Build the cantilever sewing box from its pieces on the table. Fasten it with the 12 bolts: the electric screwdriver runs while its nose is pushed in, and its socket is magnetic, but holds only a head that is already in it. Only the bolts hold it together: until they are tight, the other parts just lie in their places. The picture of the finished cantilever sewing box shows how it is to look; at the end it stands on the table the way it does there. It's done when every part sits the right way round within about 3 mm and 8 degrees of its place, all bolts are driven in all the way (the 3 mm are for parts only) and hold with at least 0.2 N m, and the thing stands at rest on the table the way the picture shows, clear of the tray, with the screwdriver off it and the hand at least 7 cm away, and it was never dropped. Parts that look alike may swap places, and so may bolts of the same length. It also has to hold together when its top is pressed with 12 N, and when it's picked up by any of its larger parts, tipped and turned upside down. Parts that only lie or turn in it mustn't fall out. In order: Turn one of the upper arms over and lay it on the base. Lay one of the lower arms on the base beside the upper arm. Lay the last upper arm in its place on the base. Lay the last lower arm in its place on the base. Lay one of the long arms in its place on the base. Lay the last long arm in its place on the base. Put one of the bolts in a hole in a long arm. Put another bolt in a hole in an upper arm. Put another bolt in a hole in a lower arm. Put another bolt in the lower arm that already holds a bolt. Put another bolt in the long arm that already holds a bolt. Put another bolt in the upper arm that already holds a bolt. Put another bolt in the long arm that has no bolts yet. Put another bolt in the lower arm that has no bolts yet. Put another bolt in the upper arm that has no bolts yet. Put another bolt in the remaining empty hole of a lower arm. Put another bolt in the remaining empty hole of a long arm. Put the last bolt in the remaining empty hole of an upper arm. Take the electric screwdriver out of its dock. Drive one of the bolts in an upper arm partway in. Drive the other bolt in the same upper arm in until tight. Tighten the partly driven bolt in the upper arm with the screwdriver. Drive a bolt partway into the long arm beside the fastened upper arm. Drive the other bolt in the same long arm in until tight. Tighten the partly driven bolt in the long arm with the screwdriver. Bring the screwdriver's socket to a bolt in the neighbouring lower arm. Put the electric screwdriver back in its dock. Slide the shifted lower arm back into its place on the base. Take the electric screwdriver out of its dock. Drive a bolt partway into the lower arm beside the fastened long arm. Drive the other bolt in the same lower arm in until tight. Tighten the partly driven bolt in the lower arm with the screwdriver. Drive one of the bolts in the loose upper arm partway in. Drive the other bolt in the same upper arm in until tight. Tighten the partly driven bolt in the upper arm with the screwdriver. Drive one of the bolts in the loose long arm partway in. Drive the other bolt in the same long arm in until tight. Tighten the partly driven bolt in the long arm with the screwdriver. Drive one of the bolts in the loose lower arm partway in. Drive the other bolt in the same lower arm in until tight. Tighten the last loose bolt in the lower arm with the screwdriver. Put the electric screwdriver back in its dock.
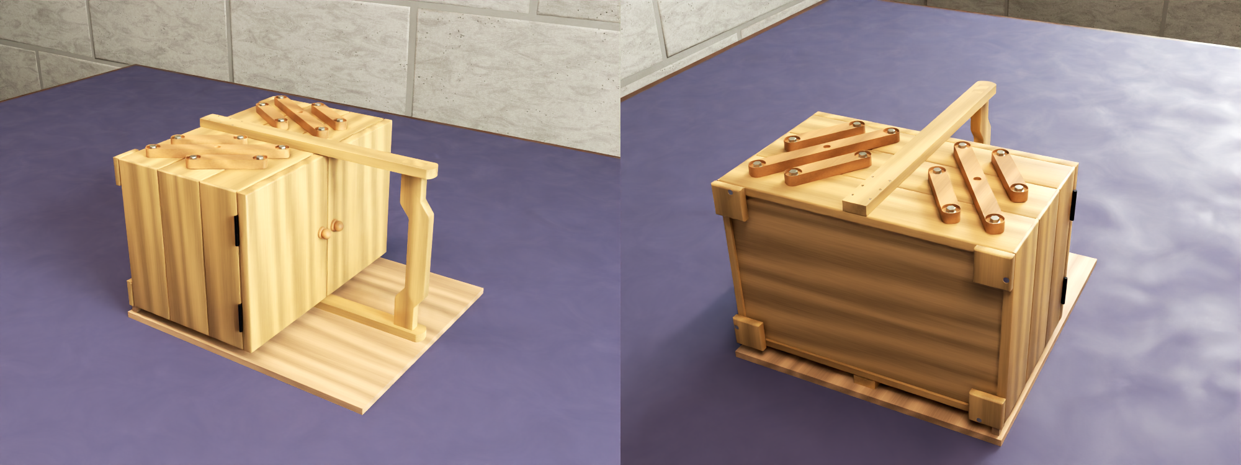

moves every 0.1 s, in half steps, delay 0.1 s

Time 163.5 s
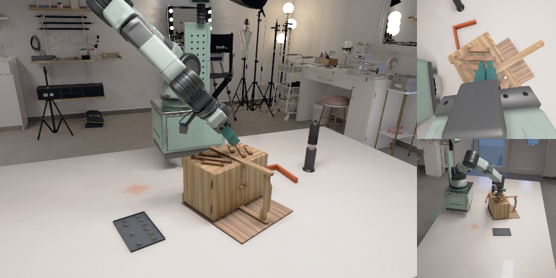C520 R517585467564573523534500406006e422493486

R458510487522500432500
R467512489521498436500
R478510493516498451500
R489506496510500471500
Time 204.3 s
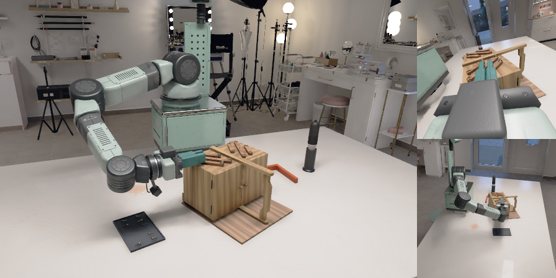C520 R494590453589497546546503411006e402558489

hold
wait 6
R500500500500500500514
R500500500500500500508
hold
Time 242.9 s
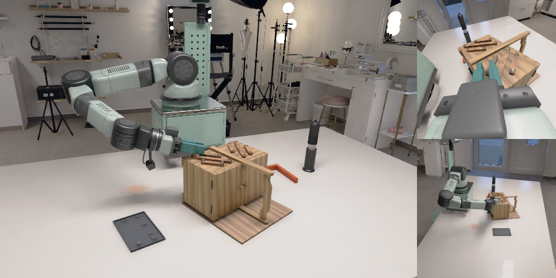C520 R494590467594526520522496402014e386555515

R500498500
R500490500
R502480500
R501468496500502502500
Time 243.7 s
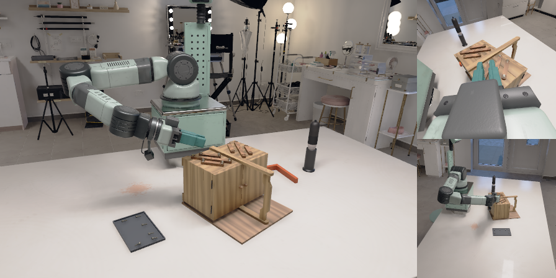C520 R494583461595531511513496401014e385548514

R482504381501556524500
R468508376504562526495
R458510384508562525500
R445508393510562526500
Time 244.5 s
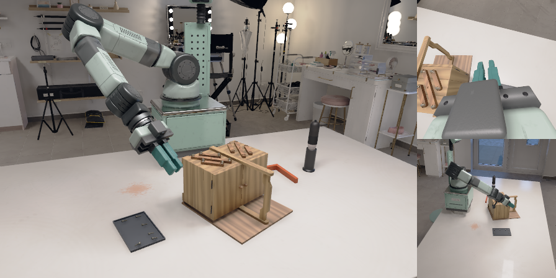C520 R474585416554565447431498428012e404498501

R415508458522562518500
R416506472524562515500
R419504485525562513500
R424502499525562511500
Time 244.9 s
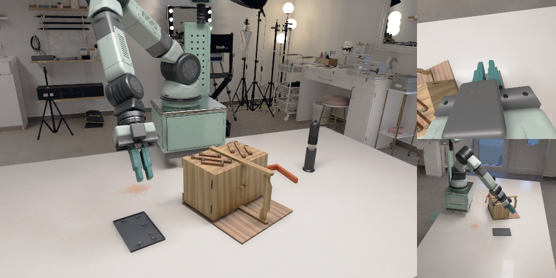C520 R458587410525577442409499459012e422483496

R431506511526562506500
R441518521527560502500
R449534530529562500500
R463554537528560498500
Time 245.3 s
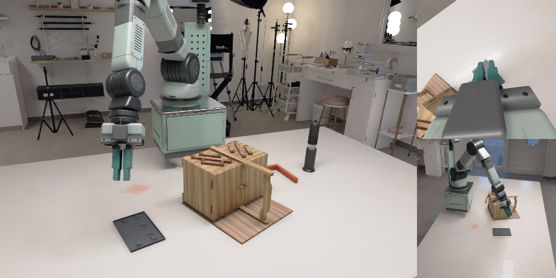C520 R445589412499588452400500501012e448473491

R477570542528562496500
R490578545527562492500
R502578547526560490500
R514578544526558486500
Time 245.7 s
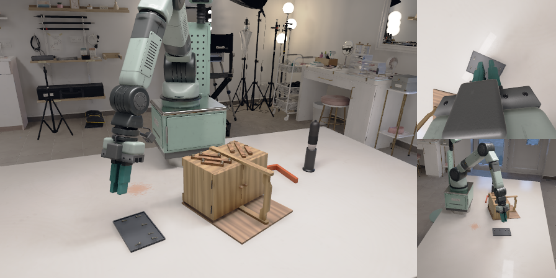C520 R441604421487596474411501545012e467479480

R523576538521556483500
R530576532519554483500
R532574524515546484500
R525568513508530490500
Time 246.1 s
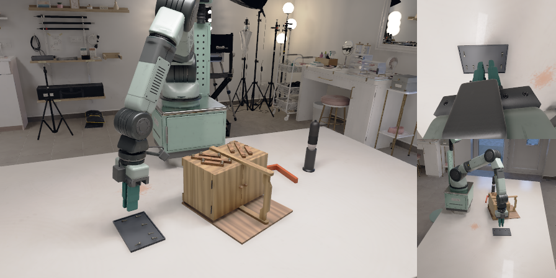C520 R446620429492599493436500577012e475492471

R514558507505516493500
R507540503
R500518500
hold
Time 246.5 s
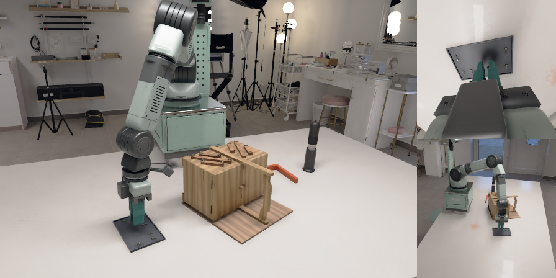C520 R449630430496600497445500584012e474501465

R500502500
hold
R500500500
hold
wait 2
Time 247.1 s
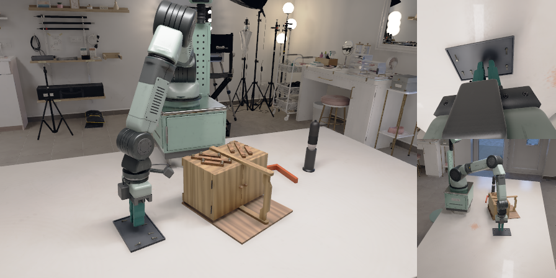C520 R449631430496600497445501583012e474502465

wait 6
R500502500
R503506503
R503510505
R503514505
R503514503
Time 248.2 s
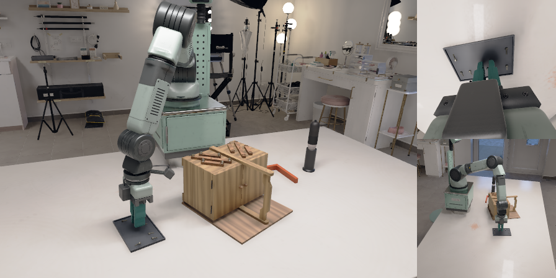C520 R449632431496600497445501583012e474502465

R502512502
R502508500
R500506500
R500506500
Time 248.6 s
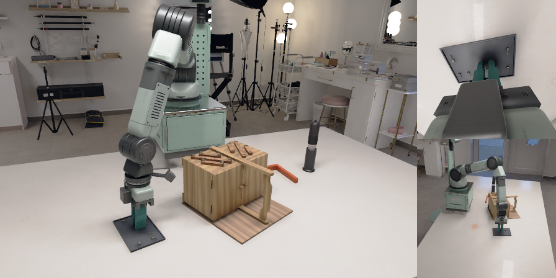C520 R450635431496600497445501583012e473504464

hold
R500502500502502500488
hold
R502502500500500500500
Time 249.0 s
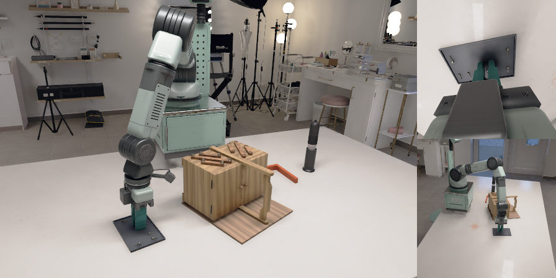C520 R450635431496600498446500584012e474505464

hold
hold
hold
R500502500
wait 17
R500496500
R500486500
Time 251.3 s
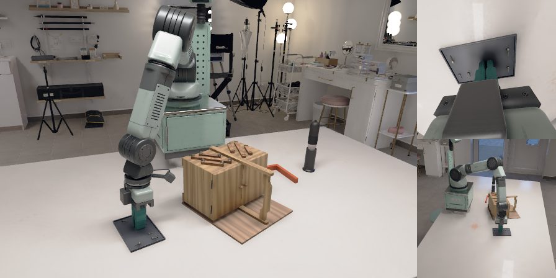C520 R450635431496600498445500584006e474505464

R502464500
R508442500
R529426502497500505500
R552422505494500510500
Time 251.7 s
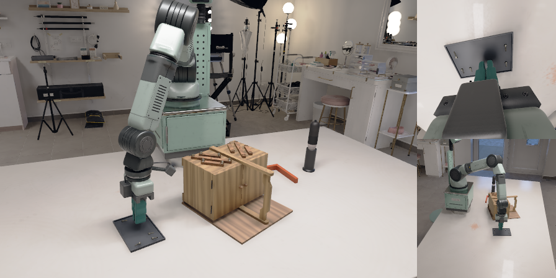C520 R451628431496600497445500584006e476499467

R576416510491498514500
R592416516491498516500
R599416521489500517500
R595418524489500517500e627464601
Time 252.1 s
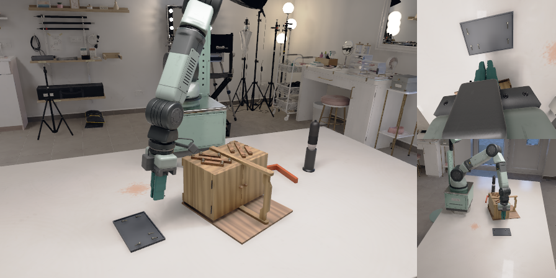C520 R466610433488599491444501583006e495485479

R593418530489500517500
R592420535490500519500
R586424538490498519500
R585430542488498519500
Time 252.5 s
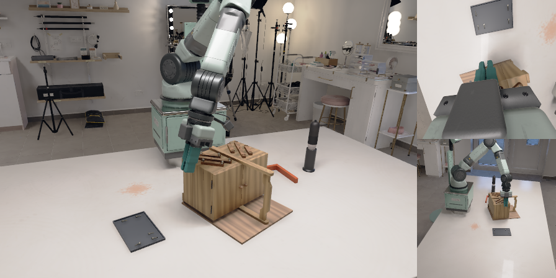C520 R486593439476595483445501583006e520479503

R578454546488500519500
R574476549490500519500
R564498549491500516500
R555510545491498514500
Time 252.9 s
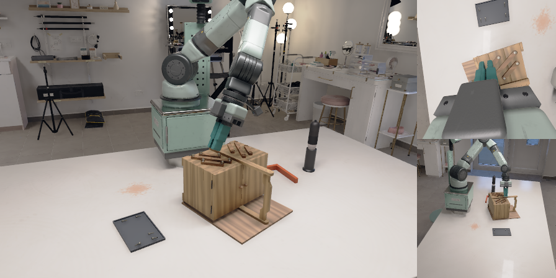C520 R503582449463590475444500583006e536481528

R536516531494498510500
R518516516497500505500
R508510506
R502504502
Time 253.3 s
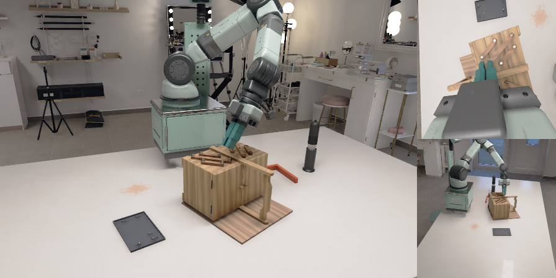C520 R511584456457585470443500582006e545488540

R500500500500500500500
R500500500
hold
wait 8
R502500500498500502500
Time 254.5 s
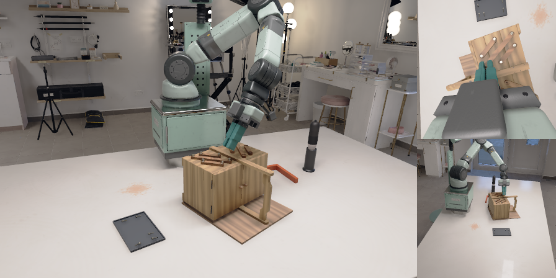C520 R512585456457585470443500582006e545488540

R505500503495500507500
R512500508486500521500
R524502517472500539500
R534504523461500554500e568670622
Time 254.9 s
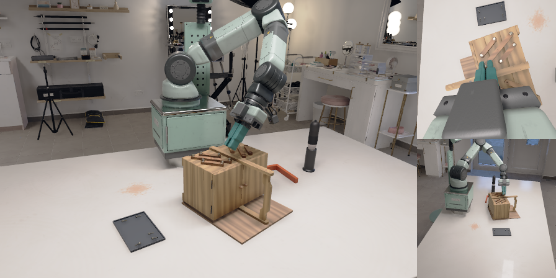C520 R513585457448578464444500583006e549494545

R539506526456500561500e545678609
R538508524454502561500
R529510520457502557500
R520510514467500546500
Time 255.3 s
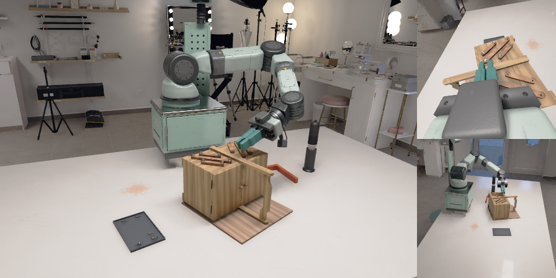C520 R521586462423535447444502583006e559531568

R510508508480500529500
R502506502492500512500
hold
R500504500
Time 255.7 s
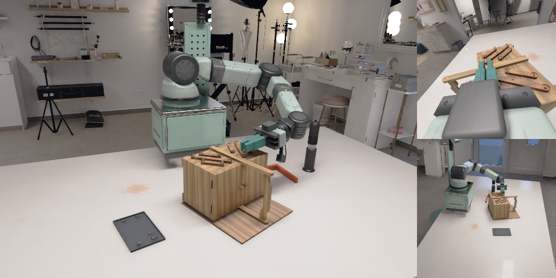C520 R523587464418512443443502582006e558553573

hold
hold
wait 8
R500502500
R500504502
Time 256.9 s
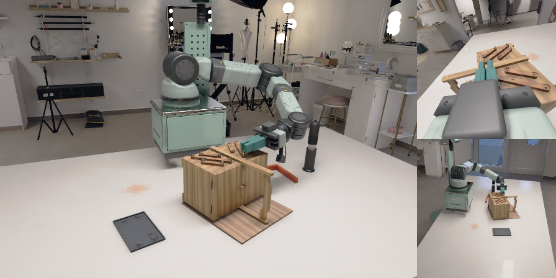C520 R523588464418513444443502582006e558553573

R500506502
R500506500
hold
R500504500
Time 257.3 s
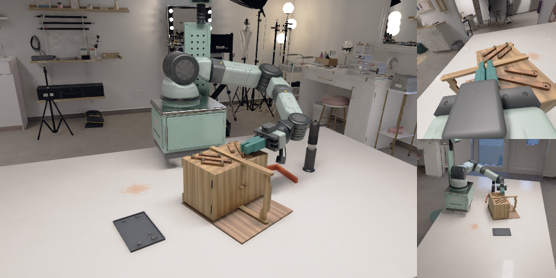C520 R523589464418513444443502582006e558554573

R500504500
R500504500
hold
R500502500
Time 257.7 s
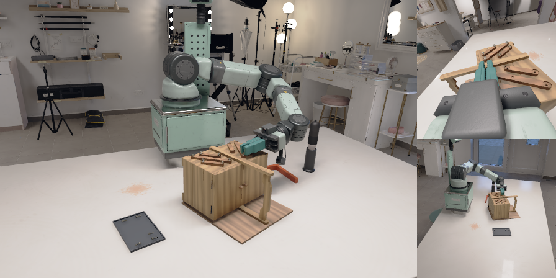C520 R523590464418513443443502582006e558555573

R500504500
hold
hold
hold
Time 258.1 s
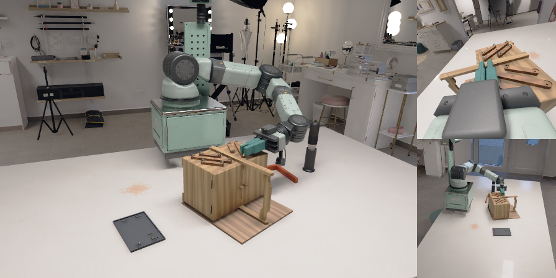C520 R523590464418513444443502582006e557555573

hold
hold
hold
hold
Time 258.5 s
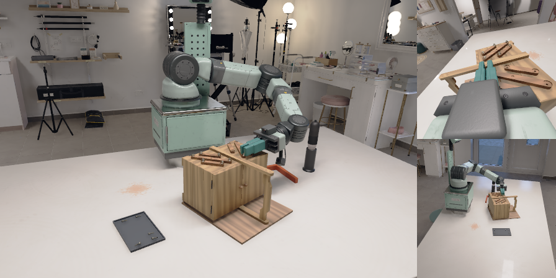C520 R523590464418513444443502582006e557555573

R500500500500500500514
R500500500500500500508
hold
hold
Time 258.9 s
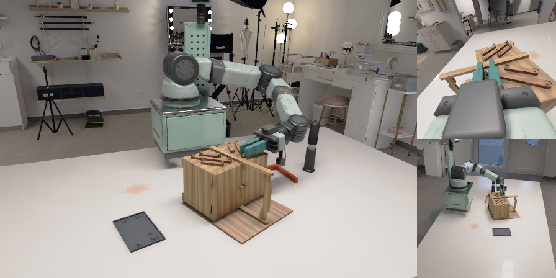C520 R523590464418513444443502582014e558555573

hold
R500494500
R500484498
R500464498
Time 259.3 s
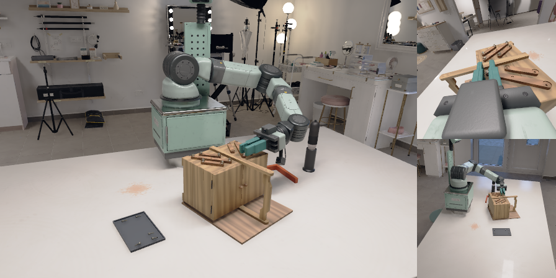C520 R523589464418513444443502582014e558555573

R497450495502500498500
R488452482506500490500
R476464464511502483503
R462484447519500475500
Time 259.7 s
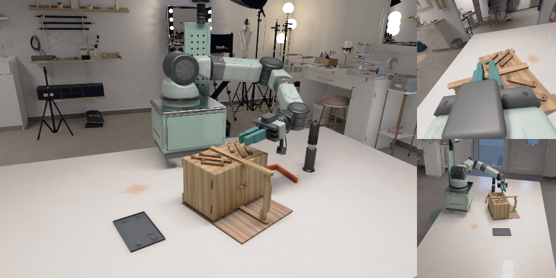C520 R522580461419518444443502582014e559547572

R451500437524500468500
R442508435525500464500
R439512436524500462495
R435520437526500461500
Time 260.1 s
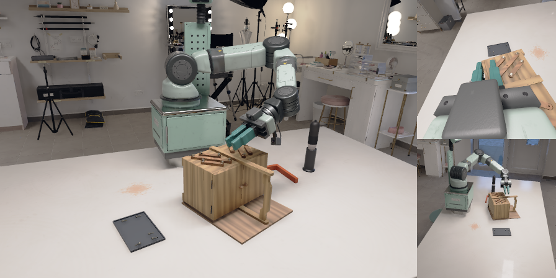C520 R511580448426546450444501583017e560526556

R434530441527500463500
R432548445525498464500
R425564447524500462500
R424572452525500464500
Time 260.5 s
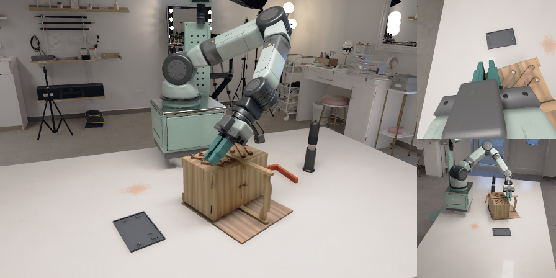C520 R496589436443572461444500583012e551503527

R421574456525500464500
R419572461524500462500e359464353
R410572463524500462500e349484364
R411570469524500462500e342502382
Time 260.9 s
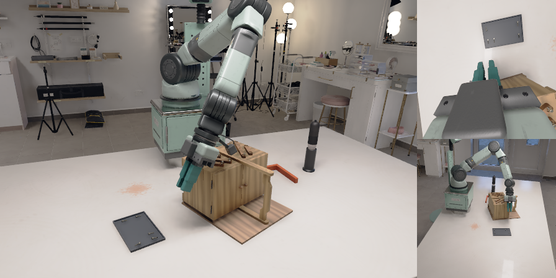C520 R479604427464590476445500583012e525491494

R412568473525500464500
R417568478521500467500
R423570485518500471500
R442566490514500479500
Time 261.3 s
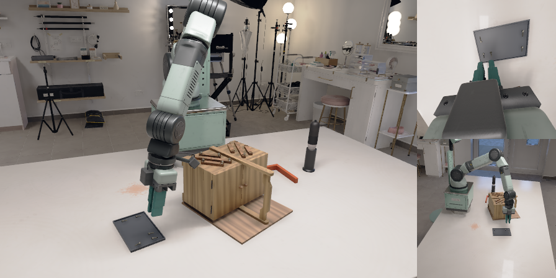C520 R461619421488599492445500584012e493495472

R469560497508500488500
R490542500503500495500
R496524501
R502508500
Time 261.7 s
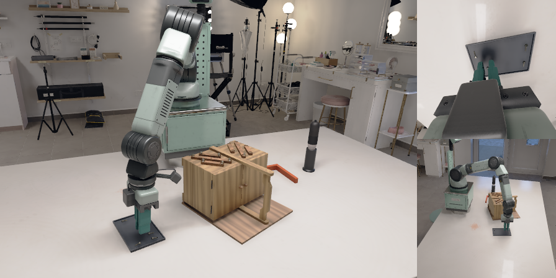C520 R455630420496600498445500583012e478505464

hold
R500502500
hold
hold
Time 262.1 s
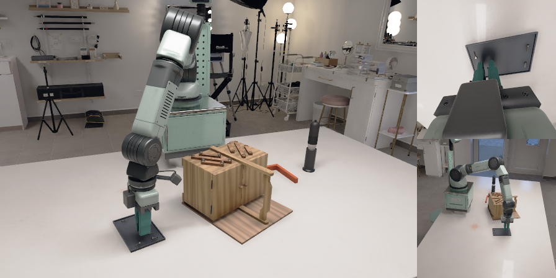C520 R455631420496600498445500583012e478506464

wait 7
R502502502
R505506505500500498500
R508512506
R505514505
R505514503
